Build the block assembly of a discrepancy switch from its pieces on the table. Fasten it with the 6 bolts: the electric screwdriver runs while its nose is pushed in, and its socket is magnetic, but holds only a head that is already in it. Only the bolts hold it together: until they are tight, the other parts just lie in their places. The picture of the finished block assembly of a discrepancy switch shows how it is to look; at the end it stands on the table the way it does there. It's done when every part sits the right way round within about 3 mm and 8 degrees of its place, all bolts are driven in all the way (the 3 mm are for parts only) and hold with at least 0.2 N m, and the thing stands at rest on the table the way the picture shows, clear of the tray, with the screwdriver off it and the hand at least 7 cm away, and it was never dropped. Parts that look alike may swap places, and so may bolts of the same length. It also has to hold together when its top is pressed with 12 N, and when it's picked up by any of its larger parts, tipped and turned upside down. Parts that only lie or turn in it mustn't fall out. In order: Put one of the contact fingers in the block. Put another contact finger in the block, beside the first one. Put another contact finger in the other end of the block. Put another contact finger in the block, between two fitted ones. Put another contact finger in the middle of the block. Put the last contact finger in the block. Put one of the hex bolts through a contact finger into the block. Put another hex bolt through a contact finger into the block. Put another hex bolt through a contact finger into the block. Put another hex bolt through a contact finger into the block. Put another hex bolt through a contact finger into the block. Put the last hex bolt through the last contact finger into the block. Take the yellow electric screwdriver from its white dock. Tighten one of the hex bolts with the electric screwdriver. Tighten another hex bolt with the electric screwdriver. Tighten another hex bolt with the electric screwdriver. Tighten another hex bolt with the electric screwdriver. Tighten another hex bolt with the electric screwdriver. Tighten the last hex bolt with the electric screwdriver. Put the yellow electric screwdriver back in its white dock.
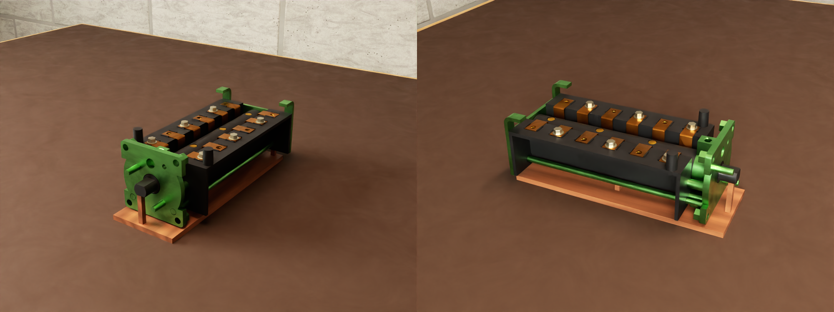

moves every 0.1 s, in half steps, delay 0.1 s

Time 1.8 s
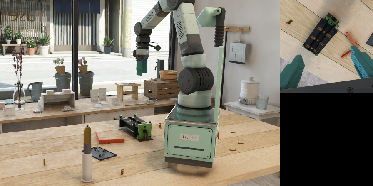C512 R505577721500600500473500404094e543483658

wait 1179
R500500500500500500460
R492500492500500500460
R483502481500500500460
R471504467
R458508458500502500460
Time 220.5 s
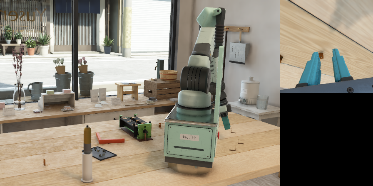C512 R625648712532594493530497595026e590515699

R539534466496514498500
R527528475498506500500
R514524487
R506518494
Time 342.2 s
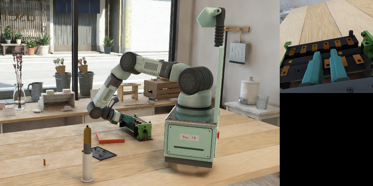C512 R495643729585532541543500410019e493559691

R490472496
R465478487498500504500
R437488476493498514500
R415498465485498529500
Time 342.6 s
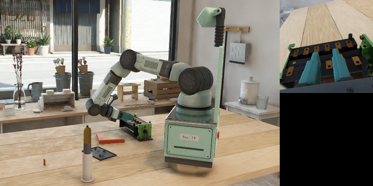C512 R489638727585534541544500410026e491556688

R406502460480496541500
R410506458474494551500e520450507
R418508455470494557500
R420508451468494559500
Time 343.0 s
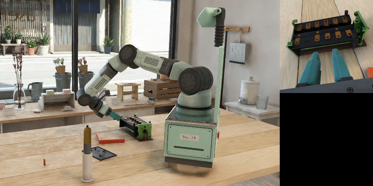C512 R470639719567565535547500412026e494546689

R420510447468492557500
R424510445466492555500
R428508443466492555500e554476538
R430510441466492557500
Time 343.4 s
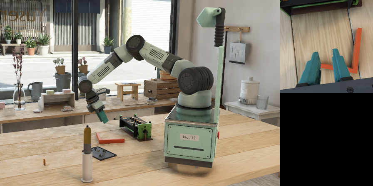C512 R454641707532593519552499414026e503539694

R429510437464492557500
R433510431462492556500
R437510430462492554500
R439510426460492556500e554554554
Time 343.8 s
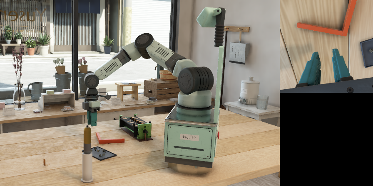C512 R439643693492599494557500418026e513541703

R441512422460492554500
R441512416460492552500
R440510412462492548500
R444508406470492539500
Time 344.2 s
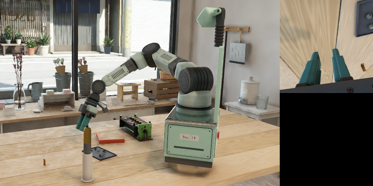C512 R425645676458584466562499422026e520559712

R446506400479492527500e480578495
R452506400488492512500
R456508402494490504500
R460506400498490502500
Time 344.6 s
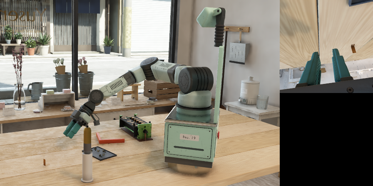C512 R414646655448571452567500426026e511569708

R466508401500492500500
R470512397500494500500
R474516405500496500500
R478518411500496502500
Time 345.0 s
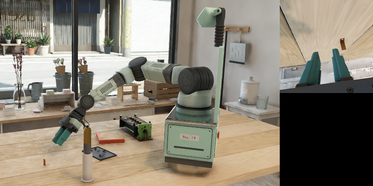C512 R407648633451570449571499430026e497566696

R483518423
R490516440500498500500
R492514456
R497518476
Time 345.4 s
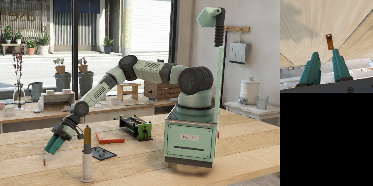C512 R404652618451570448573499431026e488565686

R500518490
R500514498
hold
R500500500
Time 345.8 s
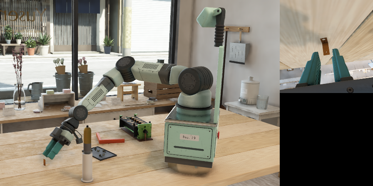C512 R403655616451570448573500432026e487567684

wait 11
R500500500500500500493
R500506498
R498514496
R498516496
